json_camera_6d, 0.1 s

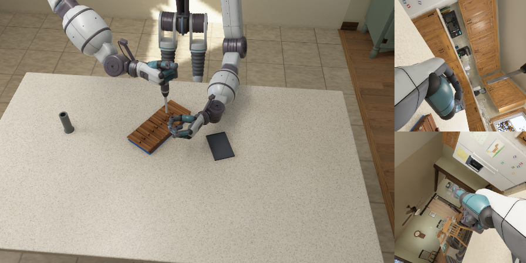R -52 -240 1357, 94 -28 22, 35 73 -58, 0, tips 85 117 98, 32 44 79, 7 42 72. L -126 -26 1563, -98 -8 -20, -5 -81 58, 0, tips 24 -49 133, 28 -64 135, 9 -54 86. Base. Camera 1376, 1 -63 -77
{"right": {"position": [-0.052, -0.240, 1.357], "rotation": [-0.001, -0.621, -0.784, 0.354, 0.733, -0.581], "gripper": 0.000, "thumb": [0.085, 0.117, 0.098], "index": [0.032, 0.044, 0.079], "middle": [0.007, 0.042, 0.072]}, "left": {"position": [-0.126, -0.026, 1.563], "rotation": [0.206, -0.577, -0.790, -0.053, -0.813, 0.580], "gripper": 0.000, "thumb": [0.024, -0.049, 0.133], "index": [0.028, -0.064, 0.135], "middle": [0.009, -0.054, 0.086]}, "base": [0.000, 0.000, 0.000]}

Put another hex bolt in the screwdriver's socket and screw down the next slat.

{"right": {"position": [-0.055, -0.238, 1.388], "rotation": [0.027, -0.639, -0.769, 0.503, 0.673, -0.542], "gripper": 0.000, "thumb": [0.083, 0.118, 0.098], "index": [0.032, 0.046, 0.076], "middle": [0.007, 0.047, 0.069]}, "left": {"position": [-0.126, -0.026, 1.563], "rotation": [0.206, -0.577, -0.790, -0.052, -0.813, 0.580], "gripper": 0.000, "thumb": [0.024, -0.049, 0.132], "index": [0.028, -0.062, 0.134], "middle": [0.009, -0.054, 0.086]}, "base": [0.000, 0.000, 0.000]}
